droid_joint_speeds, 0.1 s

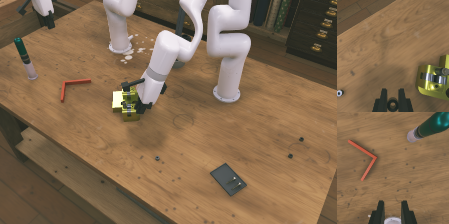R joints -7 -26 -4 131 -2 74 3, 400 -400 289, 0 0 -100, -21 -98 0, 23. L joints -39 -19 65 148 56 24 -56, 469 155 147, 35 -24 -90, -58 -82 -1, 15. Camera 1063 694 947, -57 -39 -72, -57 82 1

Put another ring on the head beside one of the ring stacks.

[0.00, 0.00, 0.00, 0.00, 0.00, 0.00, 0.00, 0.74, 0.36, 0.03, 0.14, -0.01, 0.05, -0.05, -0.07, 0.91]
